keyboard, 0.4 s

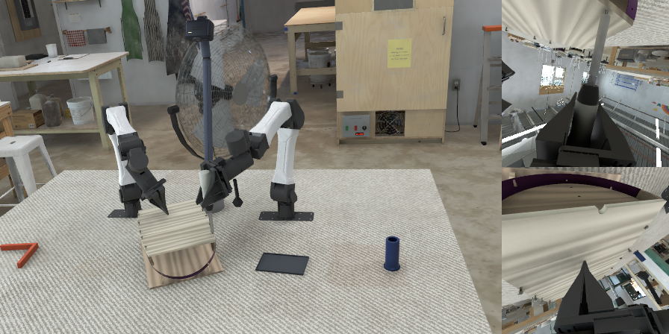R -339 723 1461, 54 78 -32, 77 -31 55, 0. L -194 625 1304, -79 28 -55, 58 0 -82, 29. Camera 852, -3 37 93, 100 8 0

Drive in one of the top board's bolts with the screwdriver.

L> f3 x10
